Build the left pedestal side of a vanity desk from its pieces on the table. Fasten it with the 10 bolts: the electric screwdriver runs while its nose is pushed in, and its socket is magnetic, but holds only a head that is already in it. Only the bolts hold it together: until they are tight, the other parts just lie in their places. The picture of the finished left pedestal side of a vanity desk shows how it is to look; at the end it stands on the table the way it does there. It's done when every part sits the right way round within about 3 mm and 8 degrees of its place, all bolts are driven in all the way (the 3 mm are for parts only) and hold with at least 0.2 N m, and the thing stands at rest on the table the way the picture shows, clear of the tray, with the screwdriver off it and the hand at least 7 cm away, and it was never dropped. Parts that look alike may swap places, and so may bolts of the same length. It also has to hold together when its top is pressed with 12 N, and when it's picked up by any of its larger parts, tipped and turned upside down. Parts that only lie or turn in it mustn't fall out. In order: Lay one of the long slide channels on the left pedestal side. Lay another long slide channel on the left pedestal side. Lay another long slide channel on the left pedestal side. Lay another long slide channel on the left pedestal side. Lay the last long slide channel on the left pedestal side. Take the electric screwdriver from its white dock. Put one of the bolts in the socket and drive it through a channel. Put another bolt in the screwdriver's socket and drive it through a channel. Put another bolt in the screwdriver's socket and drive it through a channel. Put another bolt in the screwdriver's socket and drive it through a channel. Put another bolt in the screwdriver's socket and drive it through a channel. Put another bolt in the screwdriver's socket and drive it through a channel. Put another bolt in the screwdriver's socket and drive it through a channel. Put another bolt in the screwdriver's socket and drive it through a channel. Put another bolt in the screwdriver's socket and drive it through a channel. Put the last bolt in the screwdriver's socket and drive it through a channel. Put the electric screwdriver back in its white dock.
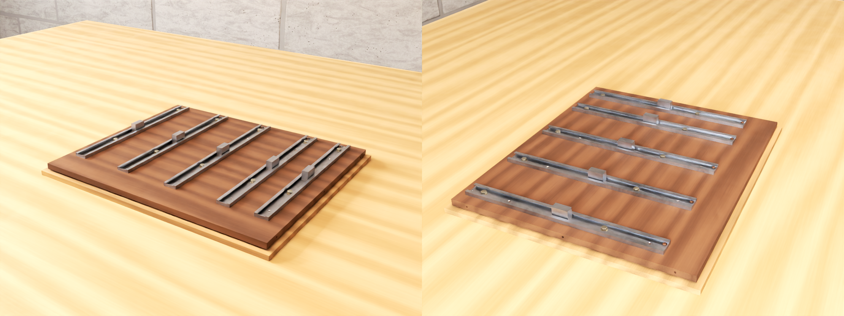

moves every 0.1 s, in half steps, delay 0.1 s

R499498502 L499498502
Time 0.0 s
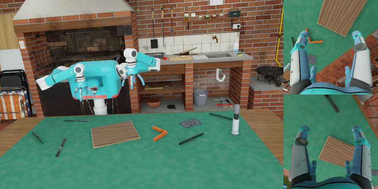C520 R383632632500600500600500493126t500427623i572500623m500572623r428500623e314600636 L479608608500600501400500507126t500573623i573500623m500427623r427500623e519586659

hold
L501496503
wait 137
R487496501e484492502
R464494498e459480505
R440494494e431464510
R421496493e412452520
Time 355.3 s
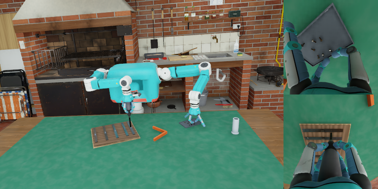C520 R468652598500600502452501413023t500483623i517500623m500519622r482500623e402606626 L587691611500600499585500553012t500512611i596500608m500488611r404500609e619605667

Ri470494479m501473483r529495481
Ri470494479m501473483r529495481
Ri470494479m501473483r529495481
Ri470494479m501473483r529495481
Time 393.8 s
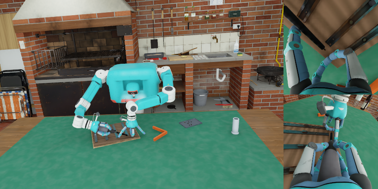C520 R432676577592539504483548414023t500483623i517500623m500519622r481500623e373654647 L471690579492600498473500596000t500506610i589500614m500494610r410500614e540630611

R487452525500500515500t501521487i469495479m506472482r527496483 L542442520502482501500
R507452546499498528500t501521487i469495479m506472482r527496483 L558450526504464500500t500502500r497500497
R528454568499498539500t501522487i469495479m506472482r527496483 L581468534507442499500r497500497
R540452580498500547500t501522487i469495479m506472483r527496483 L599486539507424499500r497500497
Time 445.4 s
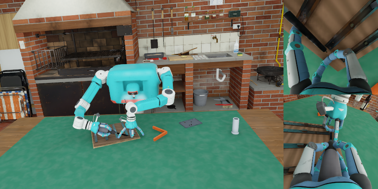C520 R433679578592538503483547413023t500483623i516500623m500519622r481500623e372656648 L469693579491600498474500597000t500504610i587500615m500496610r414500616e539636612

Rt501521488i470497480m506471482r528498483
Rt501521488i470497480m506471482r528498483
Rt501522487i470497480m506471482r528498483
Rt501522487i470497480m506472482r528498483
R491486501t501522487i470497479m506472482r528498483 L501490503t500500499i501500500m500501499r498500499
R480472502t501522487i470497479m506471482r528498483 L505478504t500504500i505500497m500496500r495500497
R471456507500500504500t501522487i470497480m506471482r528498483e470476505 L512460507500498500500t500508501i508500494m500493501r493500495
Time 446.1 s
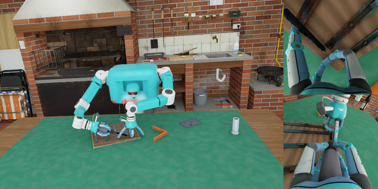C520 R432678578592538503483547414023t500483623i516500623m500519622r481500623e371656648 L469692579491600498474500596000t500505610i588500615m500496610r413500615e539636612

R471448518500498511500t501522487i470497480m506471482r528498483 L523444512m500492501r493500494
R478442538499498528500t501522487i470497479m506471482r528498483 L541442517500492500500t500505501r494500495
R490442565499498545500t501522487i470497479m506471482r528498483 L559452525503482499500i503500497
R502440583499500560500t501522487i470497479m506471482r528498483 L580470531505472498500r498500499
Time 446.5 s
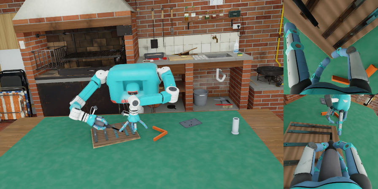C520 R426667584586552504477544413023t500483623i516500623m500519622r481500623e363650650 L476681582491600498469499595011t500512611i594500610m500488611r406500610e546631611

R512438596499500569500t501522487i470497479m506471482r528498483 L596484536505462498500r499500499
R518440598499498571500t501522487i469497479m506471482r528498483 L600494540504456500500i503500497e598514526
R518440596498498573500t501522487i469497479m506471482r528498483 L600498542504452500500i502500498
R518444596499500571500t501522487i469497479m506471482r528498483 L602502542503452497500
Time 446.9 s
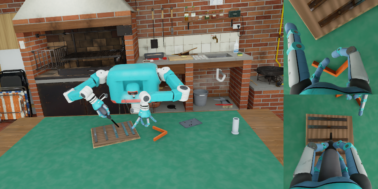C520 R427658601555584503461529413023t500483623i516500623m500519622r481500623e352634651 L494678588493600499447497585012t500513611i594500611m500487611r405500609e565632614

R516446596499500569500t501522487i469497479m506471482r528498483e540404450 L605500544503452497500r498500498
R513466579498500556500t501522487i469497479m506471482r528498483e541410459 L609500545505452498500r498500498
R508490553499500539500t501522487i469497479m506472482r528498483e533432473 L607500545505454498500i502500498r498500498
R505510530502498522500t501522487i469497479m506472482r528498483e522462483 L603500545505454498500
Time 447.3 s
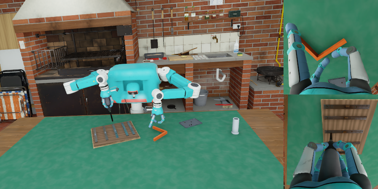C520 R430649621506600501451504413023t500483623i516500623m500519622r481500623e358614642 L520679599495600499417496556012t500513611i593500611m500487611r408500612e587631625

R504512510t501522487i469497479m506472482r528498483e509482495 L598498545503454497500r496500496
R503508503t501522487i470497479m506472482r528498483 L598498545503452497500i502500498
Rt501522487i470497479m506472482r528498483 L600498542503452497500
Rt501522487i470497479m506472482r528498483 L600502540503454497500i502500498
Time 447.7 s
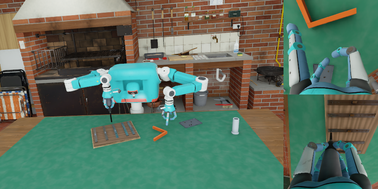C520 R430652624499600502452501412023t500483623i516500623m500519622r481500623e361609640 L541680608497600500403497523012t500513611i592500612m500487611r408500612e605625641

R500494500t501522487i469497479m506472482r528498483 L601500538502454496500i505500496
Rt501522487i469497479m506472482r528498483 L602500540502454496500
Rt501522487i469497479m506472482r528498483 L600500542501454498500
Rt501522487i470497479m506472482r528498483 L592506538501458498500
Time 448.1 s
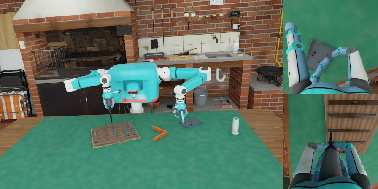C520 R430652624499600502452502412023t500483623i516500623m500519622r481500623e361609640 L564681616499600501401499488012t500513611i594500610m500487611r408500612e617612660

Rt501522487i470497479m506472482r528498483 L578516530501466498500
Rt501522487i469497479m506472482r528498483 L560530523501478498500
Rt501522487i469497479m506472482r528498483 L541540515501488498500
Rt501522487i469497479m506472482r528498483 L526536511
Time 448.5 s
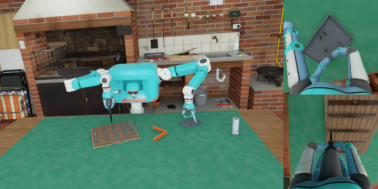C520 R430652624499600502452502412023t500483623i516500623m500519622r481500623e361609640 L579686622500600501406500467012t500513611i596500609m500487611r408500612e619598671

Rt501522487i470497479m506472482r528498483 L516526509
Rt501522487i470497479m506472482r528498483 L508512508
Rt501522487i469497479m506472482r528498483
Rt501522487i469497479m506472482r528498483
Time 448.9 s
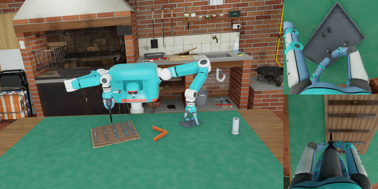C520 R430652624499600502452502412023t500483623i516500623m500519622r481500623e361609640 L582691623500600501406500466012t500513611i596500609m500487611r408500612e619599672

Rt501522487i469497479m506472482r528498483
Rt501522487i470497479m506472482r528498483
Rt501522487i470497479m506472482r528498483
Rt501522487i469497479m506472482r528498483
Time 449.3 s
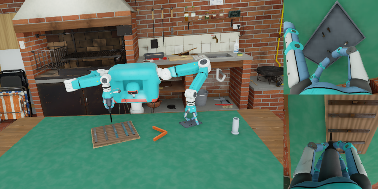C520 R430652624499600502452502412023t500483623i516500623m500519622r481500623e361609640 L582691623500600501406500466012t500513611i596500609m500487611r408500612e619599672

Rt501522487i469497479m506472482r528498483
Rt501522487i469497479m506472482r528498483
Rt501522487i470497479m506472482r528498483
Rt501522487i470497479m506472482r528498483
Rt501522487i469497479m506472482r528498483
Rt501522487i469497479m506472482r528498483
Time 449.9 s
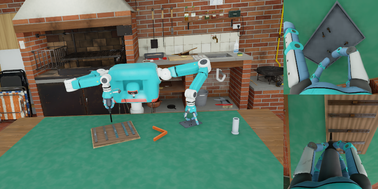C520 R430652624499600502452502412023t500483623i516500623m500519622r481500623e361609640 L582691623500600501406500466012t500513611i596500609m500487611r408500612e619599672

Rt501522487i469497479m506472482r528498483
Rt501522487i470497479m506472482r528498482
Rt501522487i470497479m506472482r528498482
Rt501522487i469497479m506472482r528498483
R501498503t501522487i469497479m506472482r528498483
R506506502t501522487i470497479m506472482r528498483
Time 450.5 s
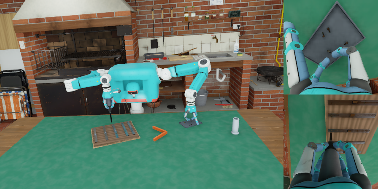C520 R430652624499600502452502412023t500483623i516500623m500519622r481500623e361609640 L582691623500600501406500466012t500513611i596500609m500487611r408500612e619599672

R507514503t501522487i470497479m506472482r528498482
R506514502t501522487i470497479m506472482r528498483
R506510502t501522487i469497479m506472482r528498483
Rt501522487i469497479m506472482r528498483
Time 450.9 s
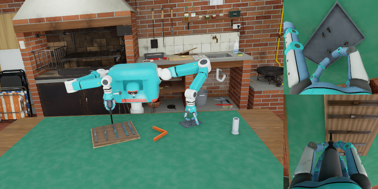C520 R431655624499600502452502412023t500483623i516500623m500519622r481500623e361611640 L582691623500600501406500466012t500513611i596500609m500487611r408500612e619599672

Rt501522487i470497479m506472482r528498483
Rt501522487i470497479m506472482r528498482
Rt501522487i470497479m506472482r528498483
Rt501522487i469497479m506472482r528498483
Rt501522487i469497479m506472482r528498483
Rt501522487i470497479m506472482r528498483
Rt501522487i470497479m506472482r528498482
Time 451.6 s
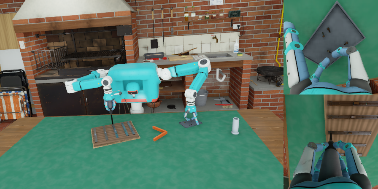C520 R431656624499600502452502412023t500483623i516500623m500519622r481500623e362611640 L582691623500600501406500466012t500513611i596500609m500487611r408500612e619599672

R499496502t501522487i470497479m506472482r528498483
R500500500t501522487i469497479m506472482r528498483
R500506500t501522487i469497479m506472482r528498483
R502512501t501522487i470497479m506472482r528498483
R501514503t501521488i470497480m506472482r528498483
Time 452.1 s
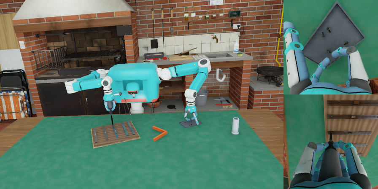C520 R431657624499600502452501412023t500483623i516500623m500519622r481500623e362612640 L582691623500600501406500466012t500513611i596500609m500487611r408500612e619599672

R499514502t501521488i470497480m506472483r528498483 L500498500
R498506504t501521488i470497480m506472483r528498483
Rt501521488i471497481m506472483r528498483
Rt501521488i471497481m506472483r528498483
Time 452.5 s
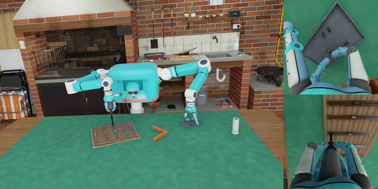C520 R432658624500600502452501412023t500483623i516500623m500519622r482500623e362613640 L582692623500600501406500466012t500513611i596500609m500487611r408500612e619599672

R498506504t501521487i470497480m506472483r528498483
R497506503t501521487i470497480m506472483r528498483
R497506501t501521488i470497481m506472483r528498483
Rt501521488i470497481m506472483r528498483
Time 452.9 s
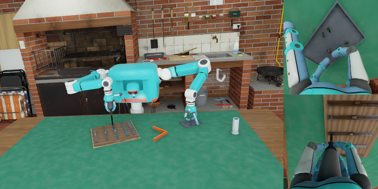C520 R432658624500600501452501412023t500483623i516500623m500519622r482500623e362613640 L582691623500600501406500466012t500513611i596500609m500487611r408500612e619599672

Rt501521488i470497480m506472483r528498483
Rt501521488i470497480m506472483r528498483
Rt501521488i470497480m506472483r528498483
Rt501521487i470497480m506472483r527498483
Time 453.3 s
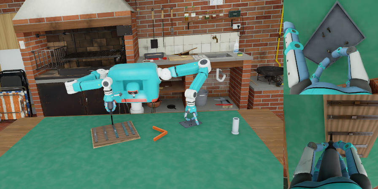C520 R432658624500600502452501412023t500483623i517500623m500519622r482500623e362613640 L582691623500600501406500466012t500513611i596500609m500487611r408500612e619599672

R499506502t501521487i470497480m506472483r527498483e503518499
Rt501521487i470497480m506472483r527498483
Rt501521488i470497480m506472483r527498483
R498506499t501521488i470497480m506472483r527498483
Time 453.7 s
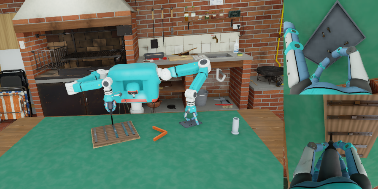C520 R432658624500600502452501412023t500483623i517500623m500519622r482500623e362615640 L582692623500600501406500466012t500513611i596500609m500487611r408500612e619599672

Rt501521487i470497480m506472483r527498483
R499508502t501521487i470497480m506472483r527498483
Rt501521488i470497480m506472483r527498483
R498504504t501521488i470497480m506472483r527498483
